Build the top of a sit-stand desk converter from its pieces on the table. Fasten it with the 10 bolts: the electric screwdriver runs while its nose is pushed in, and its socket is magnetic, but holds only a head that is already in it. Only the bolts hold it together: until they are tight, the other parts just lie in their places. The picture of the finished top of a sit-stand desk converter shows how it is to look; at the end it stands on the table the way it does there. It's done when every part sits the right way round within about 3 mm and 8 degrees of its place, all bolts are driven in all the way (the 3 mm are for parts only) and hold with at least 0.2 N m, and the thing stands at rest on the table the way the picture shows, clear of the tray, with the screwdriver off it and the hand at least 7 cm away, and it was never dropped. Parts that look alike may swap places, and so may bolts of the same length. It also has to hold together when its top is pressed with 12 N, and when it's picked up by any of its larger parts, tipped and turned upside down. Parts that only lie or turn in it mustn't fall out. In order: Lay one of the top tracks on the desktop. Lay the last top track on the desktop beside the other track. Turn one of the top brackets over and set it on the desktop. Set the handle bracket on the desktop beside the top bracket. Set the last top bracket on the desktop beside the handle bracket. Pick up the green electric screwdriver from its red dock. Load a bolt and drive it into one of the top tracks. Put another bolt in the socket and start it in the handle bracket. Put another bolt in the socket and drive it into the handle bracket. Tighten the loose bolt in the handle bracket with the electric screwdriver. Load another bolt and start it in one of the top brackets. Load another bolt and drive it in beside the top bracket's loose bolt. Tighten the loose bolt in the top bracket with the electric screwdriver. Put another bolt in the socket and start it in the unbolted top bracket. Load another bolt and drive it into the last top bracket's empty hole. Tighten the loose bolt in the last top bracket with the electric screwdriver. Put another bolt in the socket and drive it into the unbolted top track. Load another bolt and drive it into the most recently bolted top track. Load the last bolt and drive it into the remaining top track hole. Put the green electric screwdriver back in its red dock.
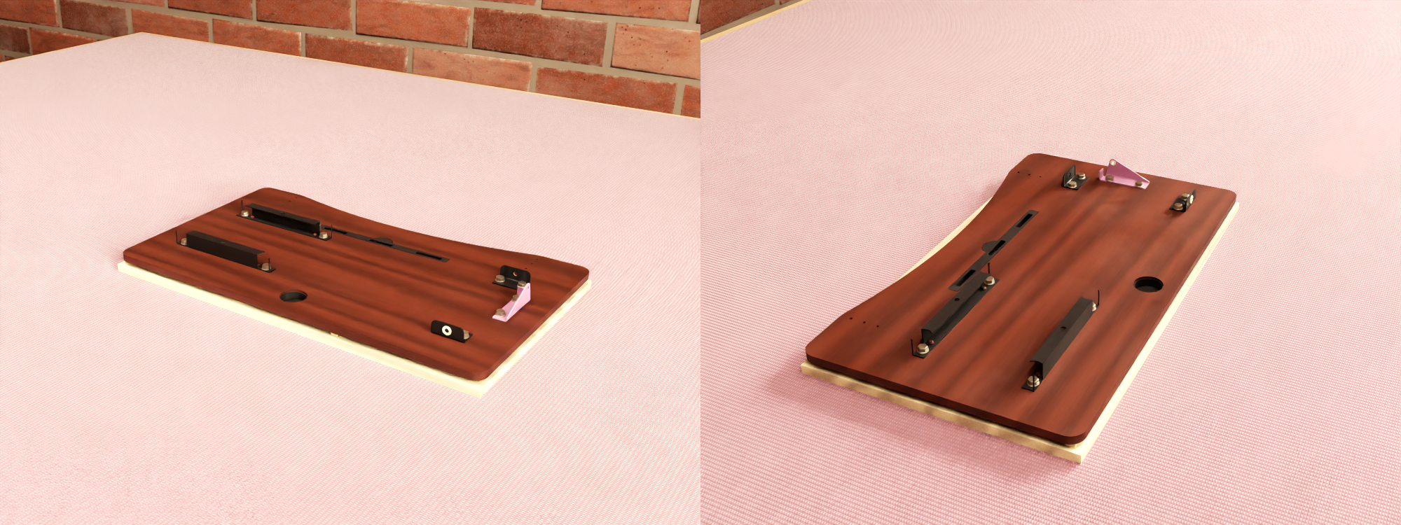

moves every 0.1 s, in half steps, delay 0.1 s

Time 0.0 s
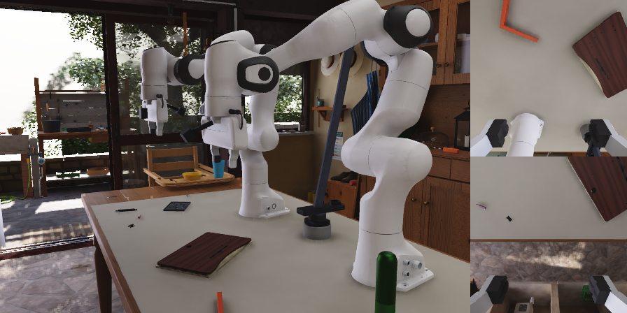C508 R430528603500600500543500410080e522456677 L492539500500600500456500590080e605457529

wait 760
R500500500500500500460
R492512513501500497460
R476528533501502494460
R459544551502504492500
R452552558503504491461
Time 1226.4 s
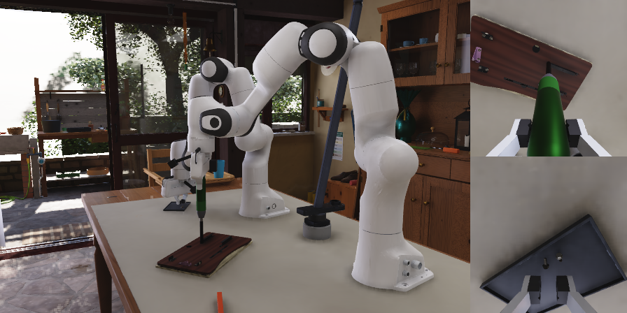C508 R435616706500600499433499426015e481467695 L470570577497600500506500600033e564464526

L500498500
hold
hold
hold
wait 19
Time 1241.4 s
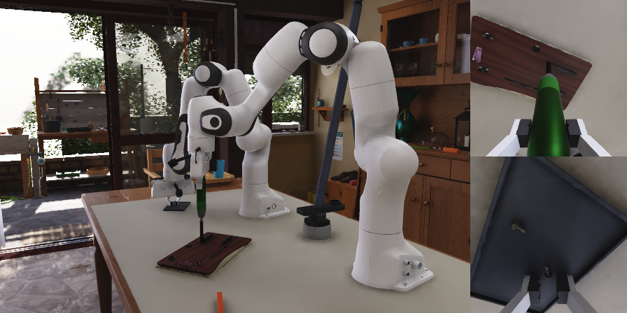C508 R425620711499600500410499457012e474471695 L470570577497600500506500600033e564464526

R505480497500492500500
R508480490500482500500
R512492485500472500500
R517500482500464500500
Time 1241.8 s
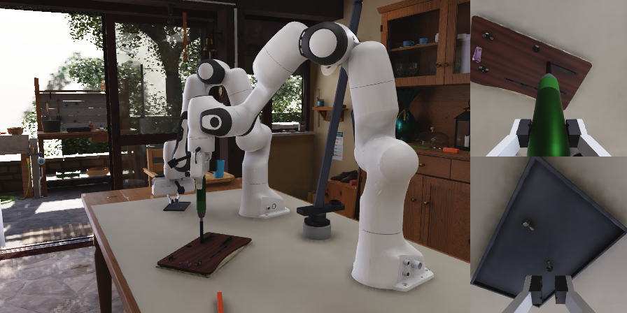C508 R427617709500600500416500446012e478469694 L470570577497600500506500600033e564464526

R516500485500462500503
R515500483500464500500
R518502481500464500500
R518500481500462500497
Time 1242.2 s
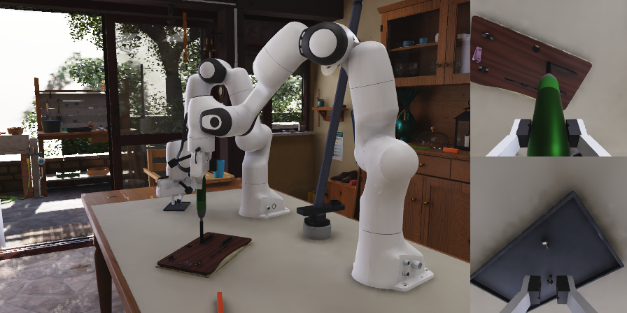C508 R431617706499600500434500425015e479468694 L470570577497600500506500600033e564464526

R517500482500464500500
R512500485500470500500
R509500489499476498500
R506500494
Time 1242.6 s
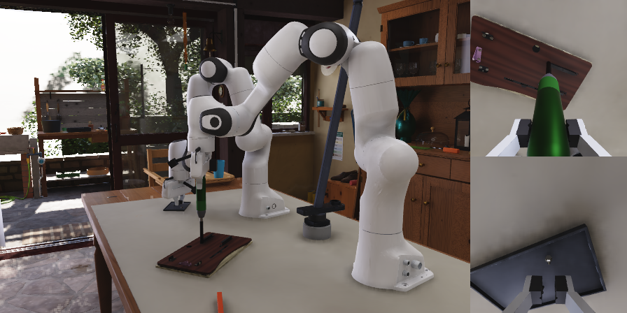C508 R434617702500600500454500411012e480467694 L470570577497600500506500600033e564464526

R503500498500496500500
hold
R500500500500500500503
hold
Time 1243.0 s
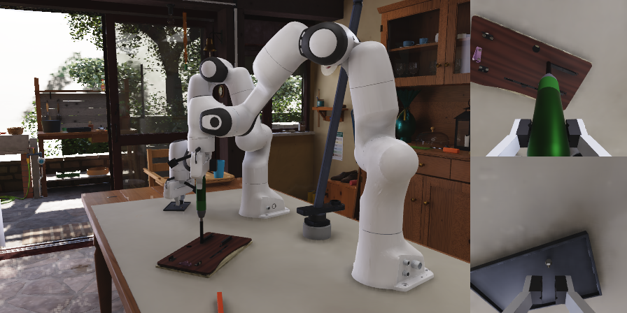C508 R434617702500600500456500410015e480467694 L470570577497600500506500600033e564464526

R500500500500500500497
R500500500
hold
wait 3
R500500500500500500503
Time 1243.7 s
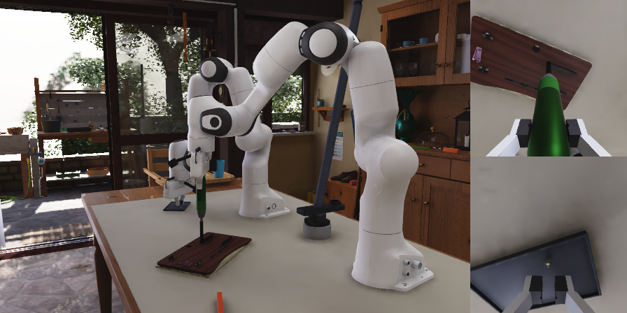C508 R434617702500600500456500410012e480467693 L470570577497600500506500600033e564464526

hold
hold
R500508500500500500497
R501514502
R501512502
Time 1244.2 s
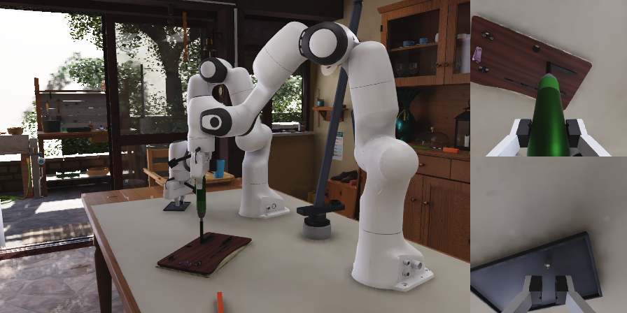C508 R434618702500600500456500410009e479468694 L470570577497600500506500600033e564464526

R498506501
R500506500
hold
R500504500
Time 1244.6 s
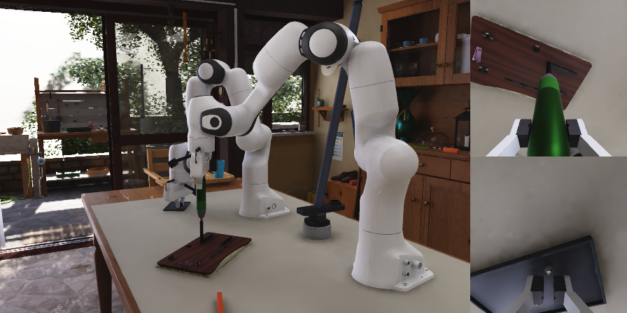C508 R434619702500600500456500410009e477469694 L470570577497600500506500600033e564464526

R500504500
hold
R500502500
hold
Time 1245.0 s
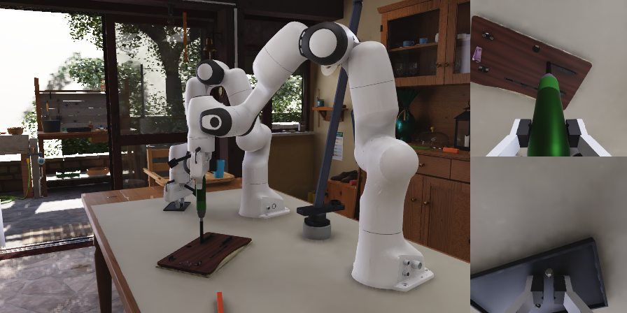C508 R434620702500600500456500410009e476470694 L470570577497600500506500600033e564464526

hold
hold
hold
hold
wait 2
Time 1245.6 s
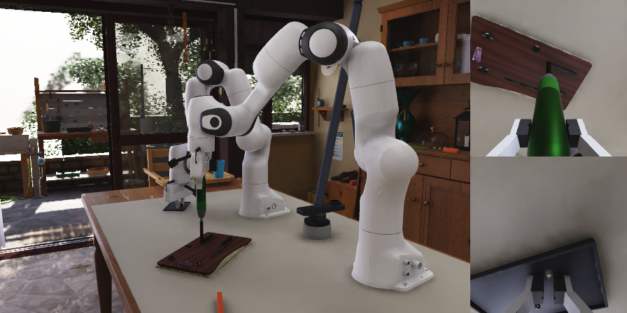C508 R434620702500600500456500410009e476470694 L470570577497600500506500600033e564464526

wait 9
R500500500500500500491
hold
hold
hold
hold
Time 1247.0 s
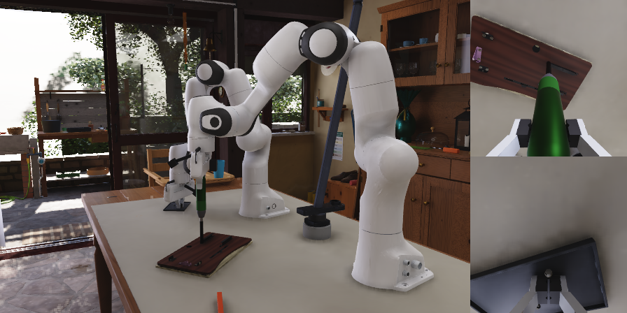C508 R434620702500600500456500410002e476470694 L470570577497600500506500600033e564464526

hold
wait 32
R500486500
R500462500
R490446485498502497500
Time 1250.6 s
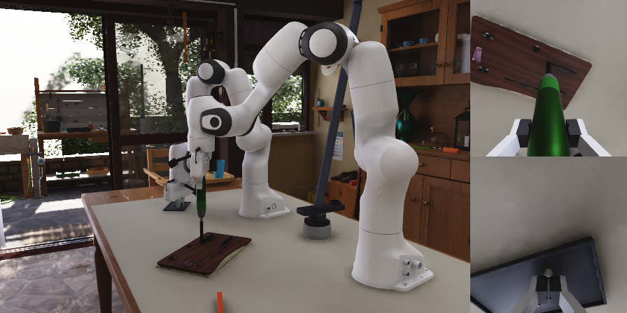C508 R434617702500600500456500410002e480467694 L470570577497600500506500600033e564464526

R474446460494502492500
R460454435491502487500
R451464422490502485500
R450472413489502483500
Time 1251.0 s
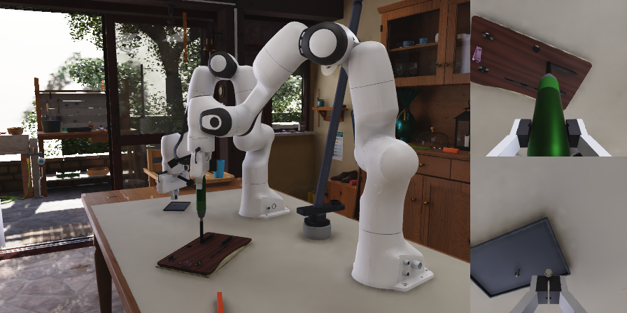C508 R427607691507600495454499411002e488463688 L470570577497600500506500600033e564464526

R452476409489502483500
R459480405487502484500
R468484401487502484500e476510497
R479488399487502484500
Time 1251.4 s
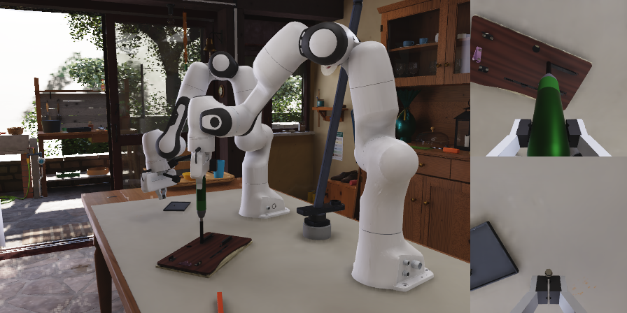C508 R419603673518598488452498412002e485464685 L470570577497600500506500600033e564464526

R491492398487502484500
R501496396489502483500
R507498395489502483500
R510500395489502483500
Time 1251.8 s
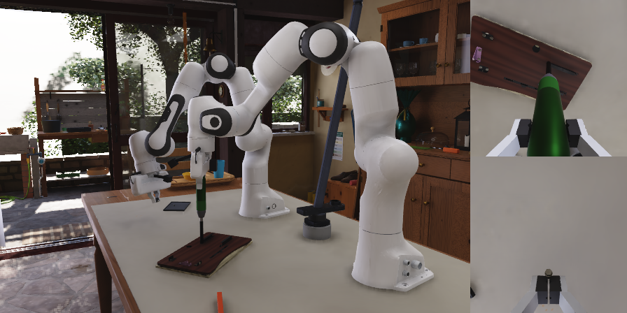C508 R418601648530593480450497413002e479467683 L470570577497600500506500600033e564464526

R513500396487502484500
R511500397489502483500
R510500395489502483500
R511500397489502483500e461528495
